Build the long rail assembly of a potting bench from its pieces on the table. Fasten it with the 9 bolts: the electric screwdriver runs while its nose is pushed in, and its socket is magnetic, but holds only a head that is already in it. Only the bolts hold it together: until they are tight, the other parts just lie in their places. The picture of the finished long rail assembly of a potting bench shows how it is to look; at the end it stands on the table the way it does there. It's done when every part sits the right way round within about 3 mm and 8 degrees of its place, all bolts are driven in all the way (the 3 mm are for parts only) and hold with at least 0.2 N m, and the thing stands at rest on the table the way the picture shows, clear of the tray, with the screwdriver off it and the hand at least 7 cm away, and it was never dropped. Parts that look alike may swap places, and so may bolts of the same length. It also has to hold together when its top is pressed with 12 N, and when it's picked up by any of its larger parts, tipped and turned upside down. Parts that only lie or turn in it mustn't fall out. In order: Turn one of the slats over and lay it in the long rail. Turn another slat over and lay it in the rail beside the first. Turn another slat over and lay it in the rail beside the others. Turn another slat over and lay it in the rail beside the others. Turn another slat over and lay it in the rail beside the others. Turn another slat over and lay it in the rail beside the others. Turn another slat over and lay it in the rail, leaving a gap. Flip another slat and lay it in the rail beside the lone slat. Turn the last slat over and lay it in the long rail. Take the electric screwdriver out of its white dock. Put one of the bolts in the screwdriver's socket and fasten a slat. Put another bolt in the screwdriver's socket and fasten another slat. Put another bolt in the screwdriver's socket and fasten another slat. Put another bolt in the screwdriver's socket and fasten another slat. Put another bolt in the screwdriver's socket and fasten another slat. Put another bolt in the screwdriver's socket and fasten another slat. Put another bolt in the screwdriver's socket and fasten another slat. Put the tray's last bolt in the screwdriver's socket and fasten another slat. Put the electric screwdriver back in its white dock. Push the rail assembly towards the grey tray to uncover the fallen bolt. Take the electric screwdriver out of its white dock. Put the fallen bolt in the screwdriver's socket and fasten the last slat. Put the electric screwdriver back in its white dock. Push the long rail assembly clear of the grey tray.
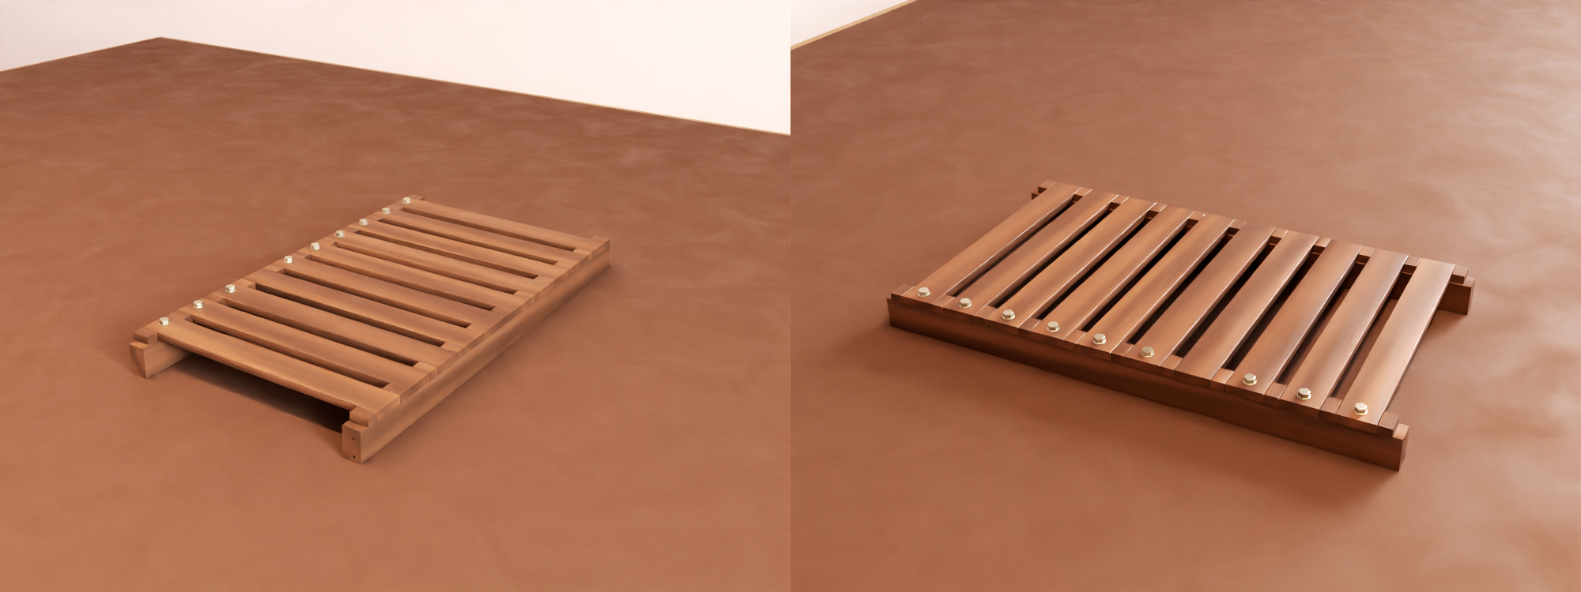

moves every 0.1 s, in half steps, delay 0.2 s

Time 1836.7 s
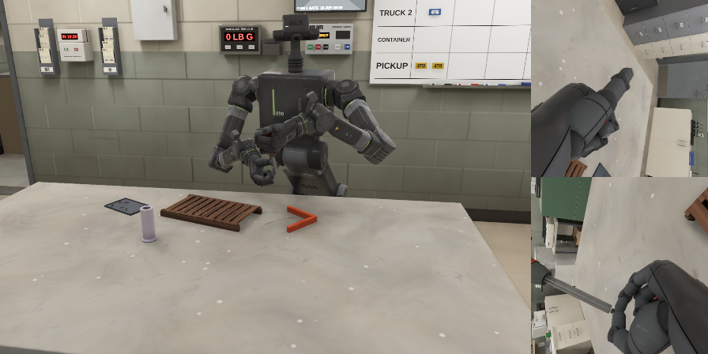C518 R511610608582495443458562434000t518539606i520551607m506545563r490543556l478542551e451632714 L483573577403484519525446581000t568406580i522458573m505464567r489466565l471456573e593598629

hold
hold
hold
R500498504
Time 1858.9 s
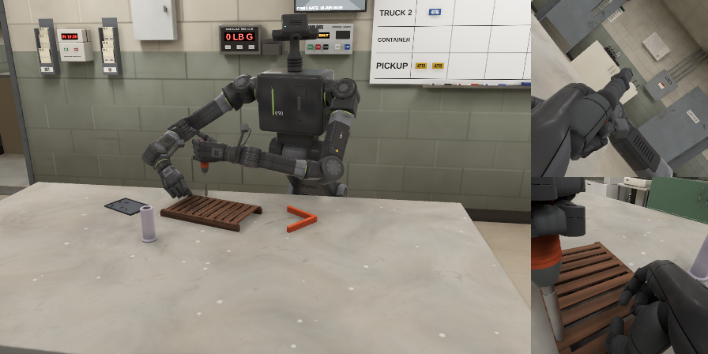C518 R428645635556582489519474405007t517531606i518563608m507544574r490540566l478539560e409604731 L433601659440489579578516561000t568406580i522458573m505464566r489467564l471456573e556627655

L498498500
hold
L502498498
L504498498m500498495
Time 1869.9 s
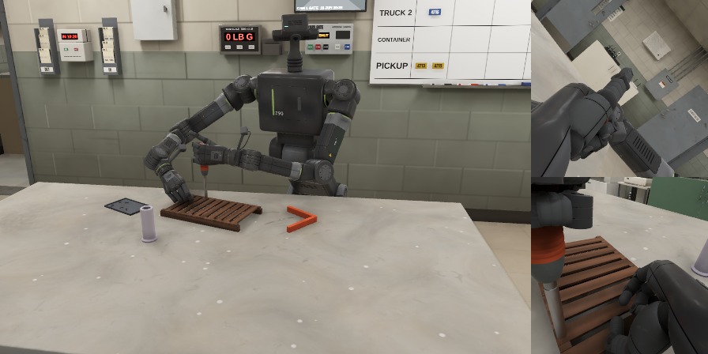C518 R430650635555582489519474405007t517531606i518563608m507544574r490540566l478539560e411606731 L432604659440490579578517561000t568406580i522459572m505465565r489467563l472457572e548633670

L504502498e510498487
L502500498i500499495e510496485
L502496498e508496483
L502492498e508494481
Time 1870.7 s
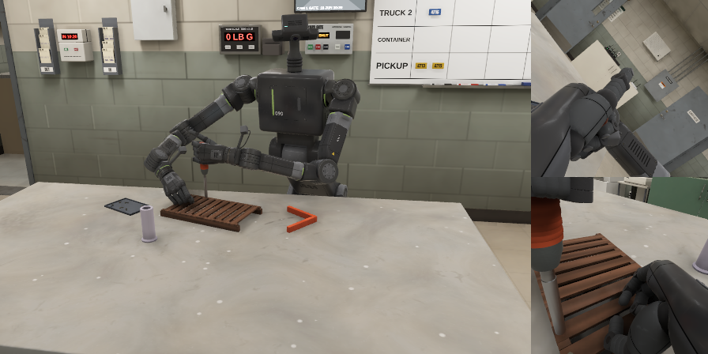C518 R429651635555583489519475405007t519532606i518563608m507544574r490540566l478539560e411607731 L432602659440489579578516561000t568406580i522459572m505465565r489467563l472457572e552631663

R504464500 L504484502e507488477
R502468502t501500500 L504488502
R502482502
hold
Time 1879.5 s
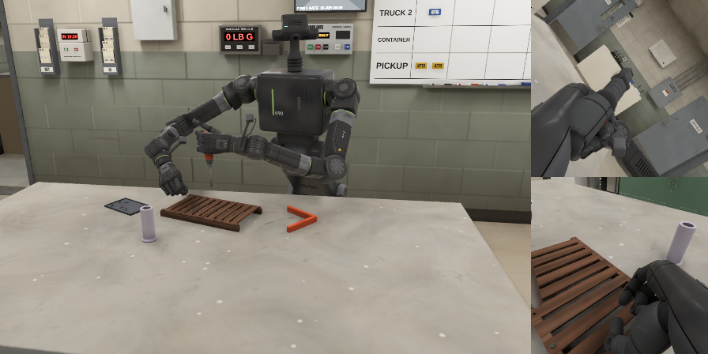C518 R424643636550585483498482402007t518531607i518563608m507544574r490540566l478539560e406601737 L438590650436485575575510566000t568406580i522459572m505465565r489467563l472457572e559625652

R470498502511536507500 L537478440513490495500e531484473
R471498505511536505500 L537476442512490497500
R469496504511536505500 L537476442512490497500
R467498504511536505500 L537478444513492495500
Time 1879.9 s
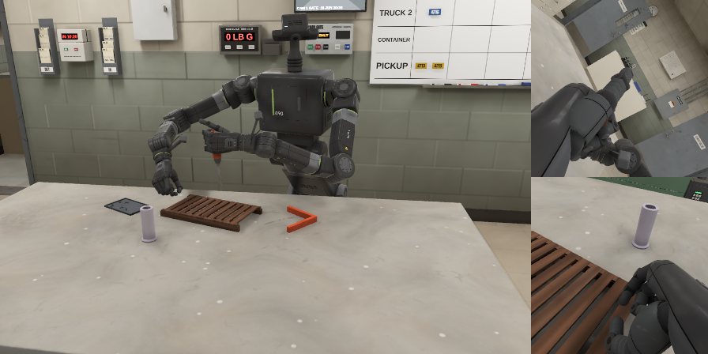C518 R418643637541589478473489404007t518532607i518563608m507544574r490540566l478539560e403595741 L445586637431480569570501571000t568406580i522459572m505465565r489467563l472457572e565622647

R468498502511536505500 L535478444513492495500
R470498500511536505500 L533476441513490495500
R470498500511536505500 L535478444513490495500
R468498502511536505500i500499500 L539476442513490495500
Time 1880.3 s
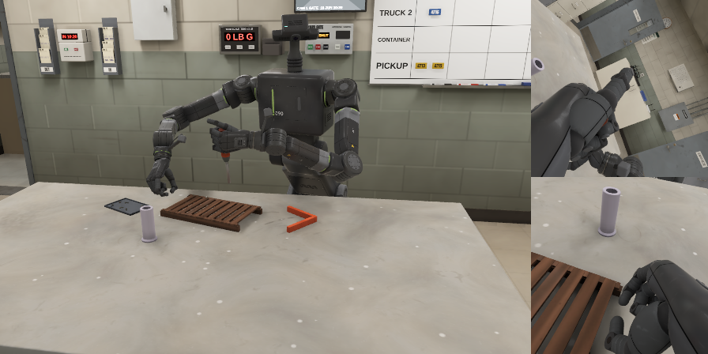C518 R412643638532592476450496414006t518532607i518563608m507544574r490540566l478539560e402593742 L452581625426475562565493575000t568406580i522459572m505465565r489467563l472457572e570619643

R468498502511536505500 L541476444515492496500e529476479
R468498500513536506500 L541476444515492496500
R468500500513534506500 L539476444513490495500
R468500500511534507500 L537474444513490495500
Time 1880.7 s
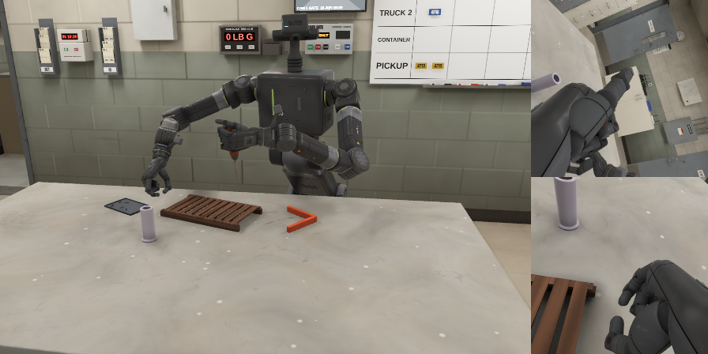C518 R406643637523595477429500430006t518532607i518562608m507544574r490540566l478539560e402594739 L458576612421472554560483578000t568406580i522459572m505465565r489467563l472457572e576615639

R470498500511536507500e506496468 L537472444513492495500
R470498502511536505500 L539472444513492495500
R470498502511534505500 L539476442513490495500
R468500502513534506500 L539476442513490495500
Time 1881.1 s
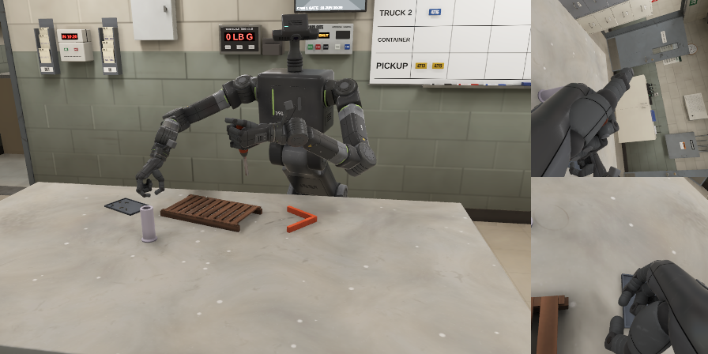C518 R400643637513597481413502450006t518532607i518562608m507544574r490540566l478539560e404594733 L466571600417469546554473580000t568406580i522459572m505465565r489467563l472457572e580610635

R468498500511536505500 L537478442513490495500
R468500500511536505500 L537476442513490495500
R466498500511536507500 L537478444515490496500
R466498500513536508500 L537474444515492496500
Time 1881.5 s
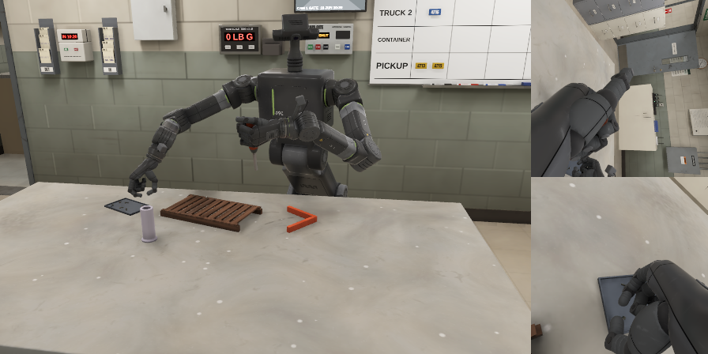C518 R394643636506599487404503474006t518532607i518562608m507544574r490540566l478539560e406594726 L473566587413467537548464580000t568406580i522459572m505465565r489467563l472457572e583605632

R468498500513536506500 L535476444513492495500
R468500500511534505500 L535476444513490495500
R468500500511534505500 L532478449513490495500
R470500502511534505500 L527478457511492495500
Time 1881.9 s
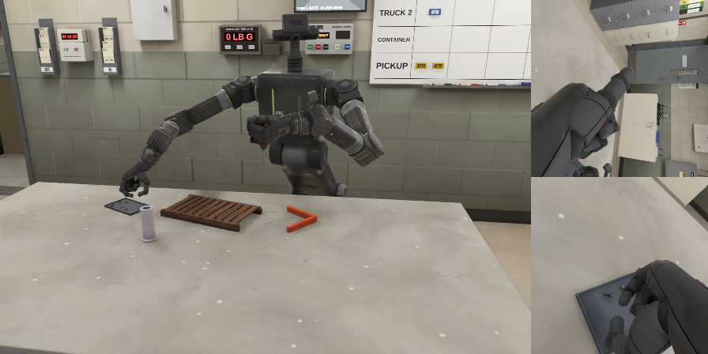C518 R386643634499600496400499503006t518532607i518562608m507544574r490540566l478539560e411593713 L481561573410466527541454579000t568406580i522459572m505465565r489467563l472457572e585598628

R476498501507526505500 L520484468508494497500
R484498502505518505500 L512488479506496499500
L507492493
hold
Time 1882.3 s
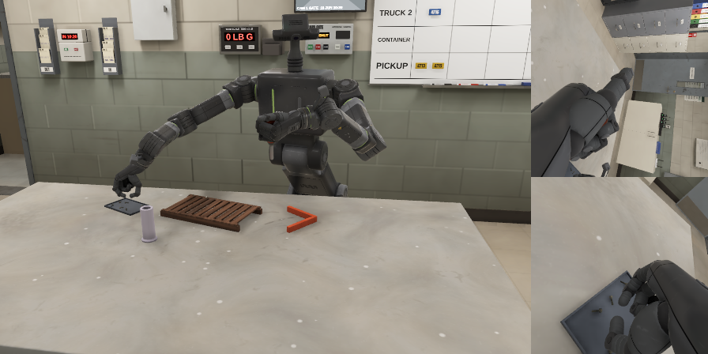C518 R381644633496600503403496523006t518532607i518562608m507544574r490540566l478539560e415591705 L486558564408466521536448577000t568406580i522459572m505465565r489467563l472457572e585594626

hold
L500498502500500498500
L500498502
R500498502500502500500
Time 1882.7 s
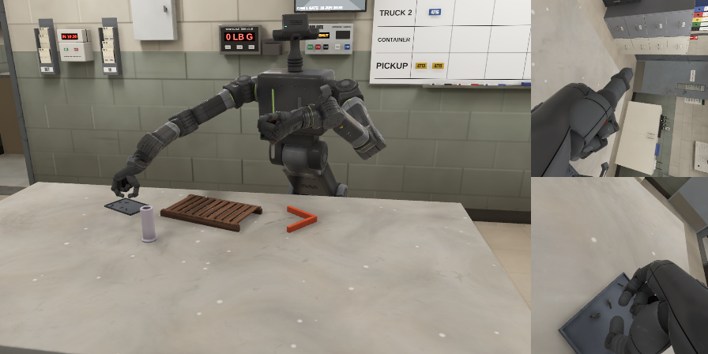C518 R380644633495600505404494526006t518532607i518562608m507544574r490540566l478539560e416590703 L486558563408466519536447577000t568406580i522459572m505465565r489467563l472457572e585593626

hold
hold
R502496502
Le504494496
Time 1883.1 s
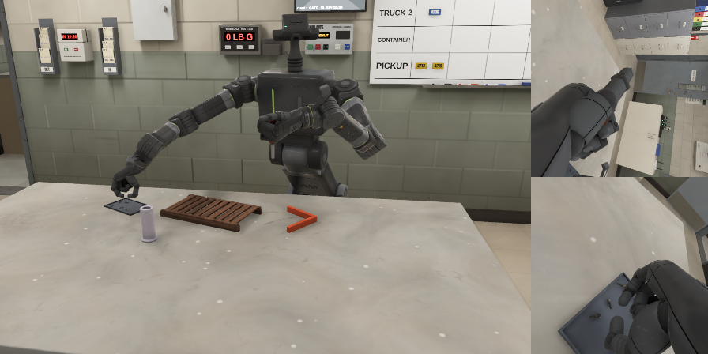C518 R380644633495600505404494527006t518532607i518562608m507544574r490540566l478539560e417590703 L486558563408467519536447577000t568406580i522459572m505465565r489467563l472457572e585593626

Le515484496
Le523474493
Le525466493
Le525466493
Le523464493
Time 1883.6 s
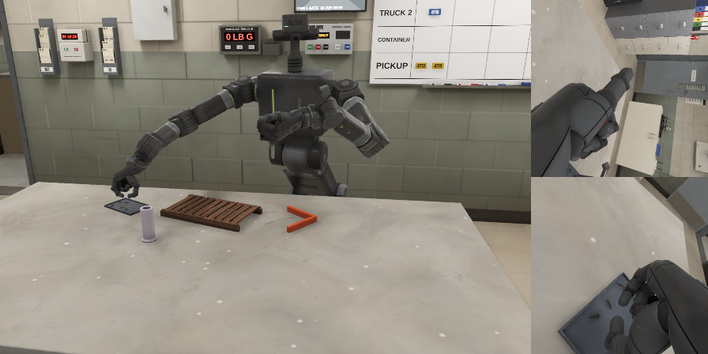C518 R380644633495600505404494527006t518532607i518562608m507544574r490540566l478539560e417590703 L486558563408466520536447577000t568406580i522459572m505465565r489467563l472457572e588590625

Le521466494
hold
hold
hold
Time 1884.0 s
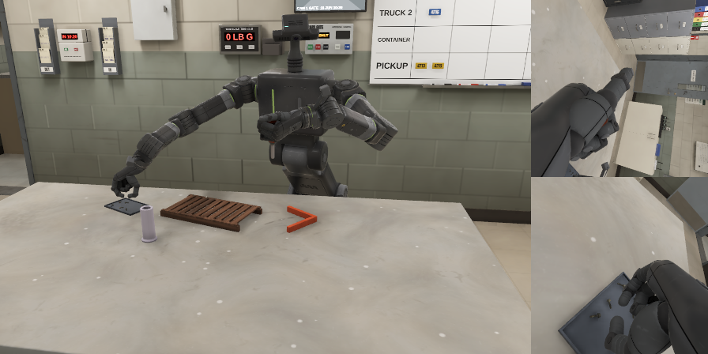C518 R380644633495600505404494527006t518532607i518562608m507544574r490540566l478539560e417590703 L486558563408466519536447577000t568406580i522459572m505465565r489467563l472457572e593583624

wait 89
R500500502
R491508505
R483520510
R474534513500502500500
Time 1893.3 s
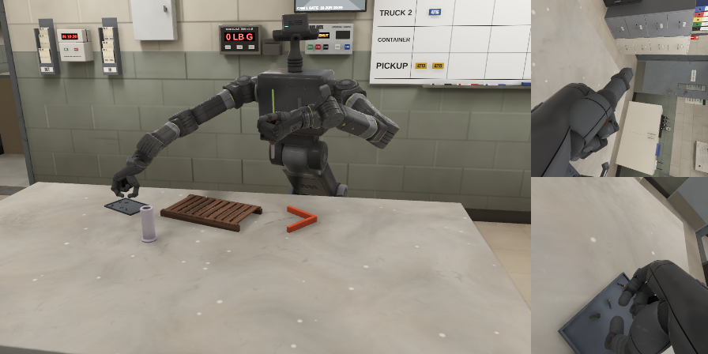C518 R380644633495600505404494527006t518532607i518562608m507544574r490540566l478539560e417590703 L486558563408466519536447577000t568406580i522459572m505465565r489467563l472457572e594583624

R472542513500504500500
R481538508
R493526505
R500510504
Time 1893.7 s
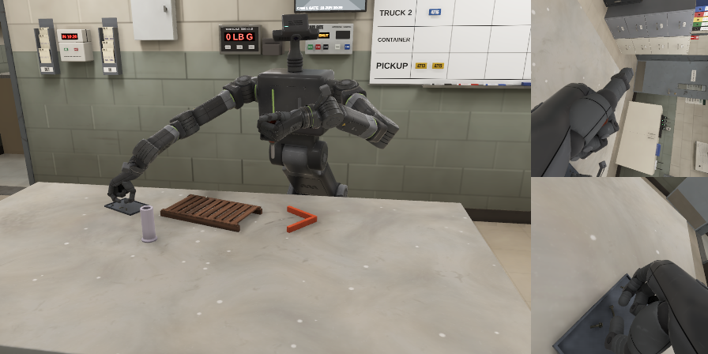C518 R375651634496600505404494528006t518532607i518562608m507544574r490540566l478539560e418592702 L486558563408467519536447577000t568406580i522459572m505465565r489467563l472457572e594583624

hold
hold
hold
hold
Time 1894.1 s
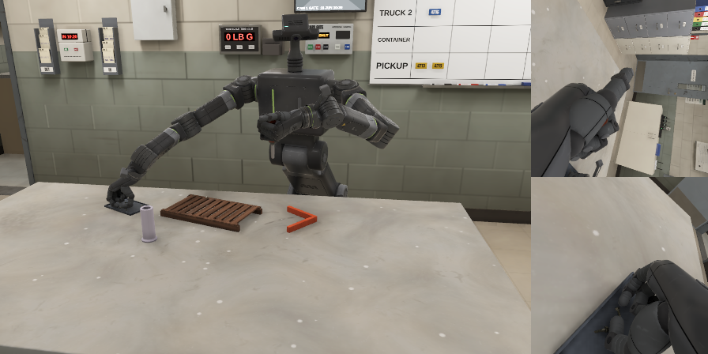C518 R374655635495600505404494528006t518532607i518562608m507544574r490540566l478539560e419593701 L486558563408467519536447577000t568406580i522459572m505465565r489467563l472457572e594583624

R502498502
hold
R502500502
R502502502
hold
R502500502
Rt500504500i501495500
R502500502
Ri501495500
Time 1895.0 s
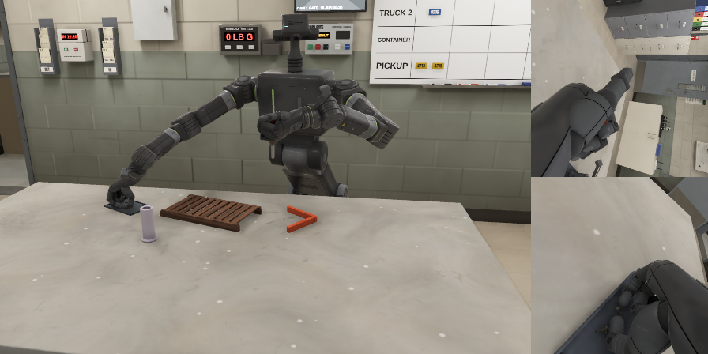C518 R374655635495600505404494529006t518532607i518562608m507544574r490540566l478539560e420593700 L486558563408466519536447577000t568406580i522459572m505465565r489467563l472457572e594583624

Rt500502499i500495500
Ri500495500
R500500502t500502500i500495500
Rt500499500i500500499
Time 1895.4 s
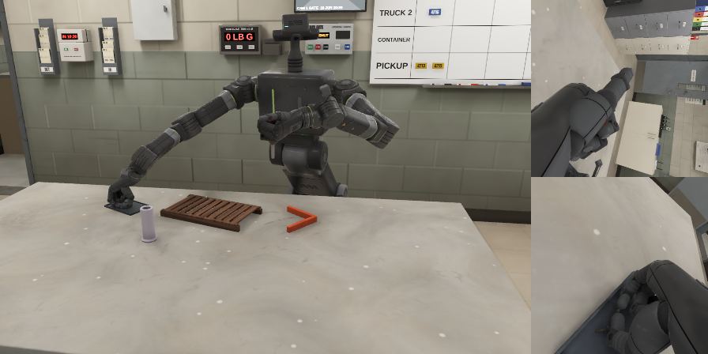C518 R374655635495600505404494528000t518536607i519556608m507544574r490540566l478539560e420593700 L486558563408466519536447577000t568406580i522459572m505465565r489467563l472457572e594583624

R502502502t500502498i500499498m500500499r500500499l501500498
Ri500498499m500500497r500500497
Rt501503499l501500497
Rm500500497r500500497
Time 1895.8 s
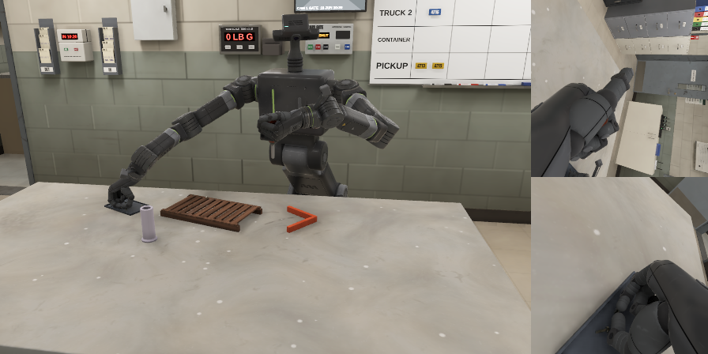C518 R374655635495600505404494528000t517536606i519553607m507544574r490540566l479539560e420593700 L486558563408466519536447577000t568406580i522459572m505465565r489467563l472457572e594583624

Ri500498500m500500497r500500497l500500498
R502500502t500503499i500497500m500500497r500500497l500500498
Rm500500497l500500498e519526496
Rm500500497r500501498l500501498
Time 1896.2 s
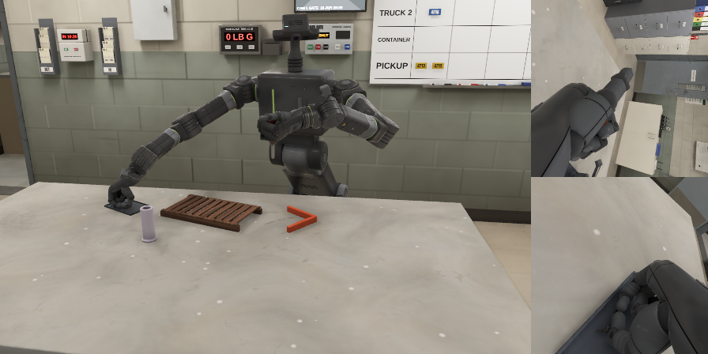C518 R374655635495600505404494528000t518537606i519553607m507544570r490540562l479540556e420593700 L486558563408466519536447577000t568406580i522459572m505465565r489467563l472457572e594583624

Rt501504498i501497498m500500497l500501498
Ri501496498r499501498
Rt500504498m500501498l500501498
Rm500501498r500501498
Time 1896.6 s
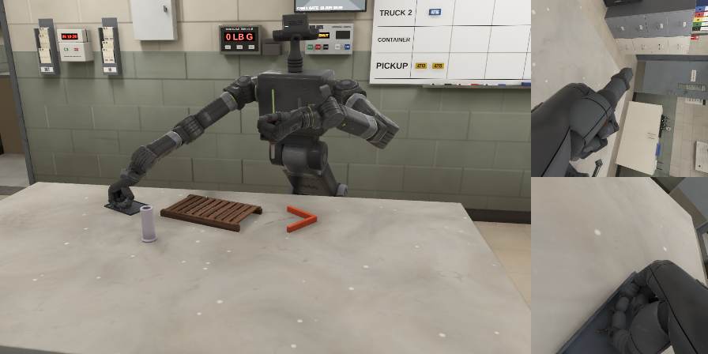C518 R374655634495600505404494528000t518538606i519551607m507544566r491541559l479540554e422597700 L486558563408466519536447577000t568406580i522459572m505466565r489467563l472457572e594583624

Rr500501498l500501498
R502498502
R502496502m500500499r500501499
R500494502
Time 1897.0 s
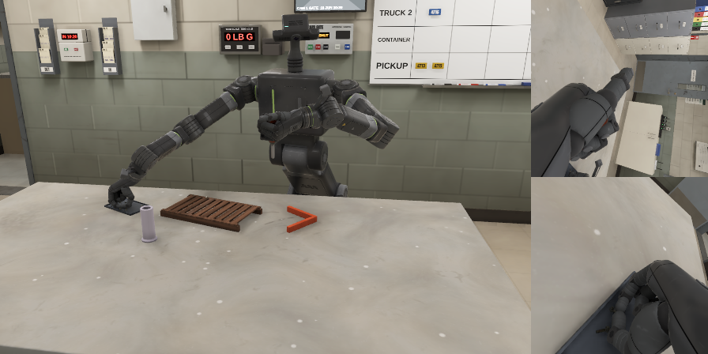C518 R374655635495600505404494528000t518538605i520551607m507545564r490542557l478542551e422597700 L486558563408466519536447577000t568406580i522459572m505466565r489467563l472457572e594583624

R500488504
R502480504
R510478501498498498500t501504499
R524482499493496493500
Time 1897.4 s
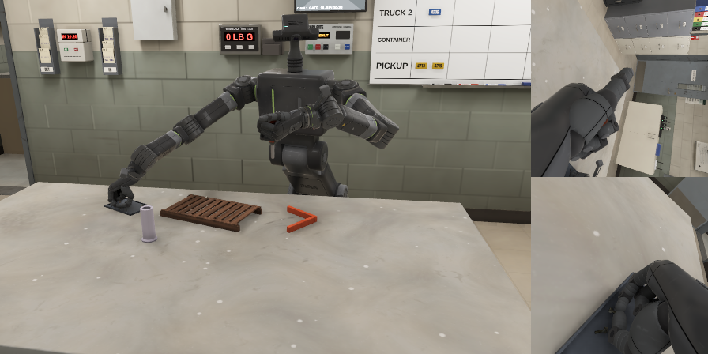C518 R373654635495600505404494528000t517538605i520551607m507545563r490542556l478542551e422596700 L486558563408466519536447577000t568406580i522459572m505465565r489467563l472457572e594583624

R547484495487494486500
R570480490482492480500
R586474488481490476500
R592470487479488471500
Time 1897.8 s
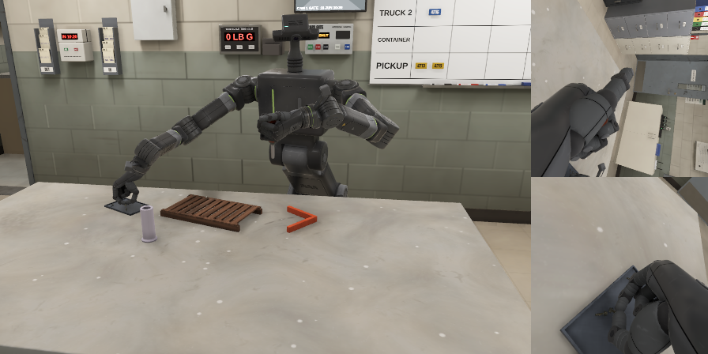C518 R381650633502600499403502525000t518539606i520551608m507545563r490542556l478542551e419598705 L486558563408467520536447577000t568406580i522459572m505466565r489467563l472457572e594583624

R592468487477486471500
R592470485477486471500e499518524
R593474483477488471500
R595474481477488471500
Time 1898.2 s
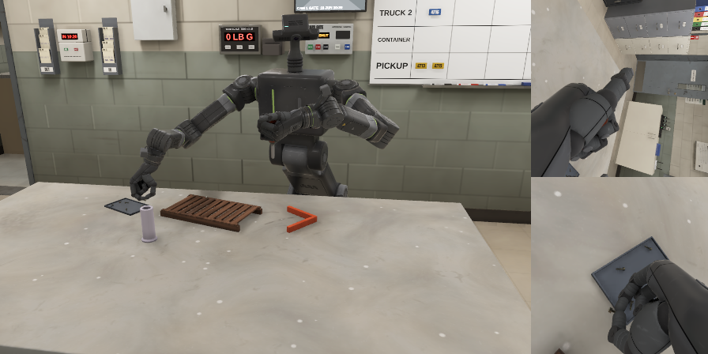C518 R400643631521596484404524515000t518539606i520551608m507545563r490542556l478542551e417604712 L486558563408466520536447577000t568406580i522459572m505466565r489467563l472457572e594583624

R597476481477486471500
R595474481475486471500
R593474483477488471500
R592474485477488471500e517526506
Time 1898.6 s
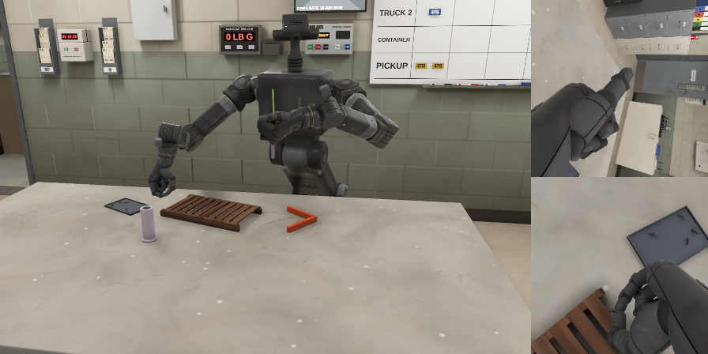C518 R420637627542586472410544501000t518539606i520551608m507545563r490542556l478542551e419609716 L486558563408466519536447577000t568406580i522459572m505466565r489467563l472457572e594583624

R595474483477488471500
R592474485477488473500
R594474485477486473500
R592476487477486473500
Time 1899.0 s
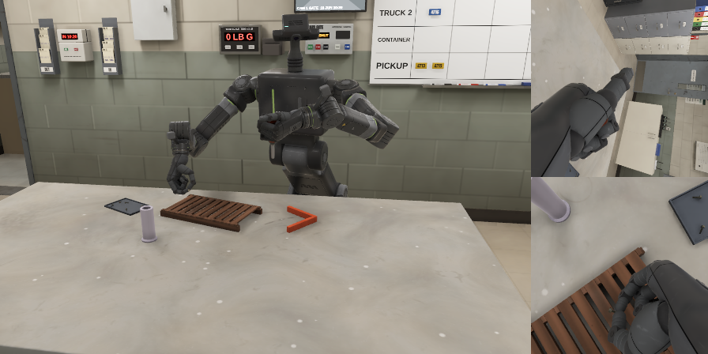C518 R440631624561571464421560485000t518539606i520551608m507545563r490542556l478542551e423615717 L486558563408466520536447577000t568406580i522459572m505466565r489467563l472457572e594583624

R594476485477486471500
R593478481477488471500
R595478479477488473500
R593478481477488473500e543526495
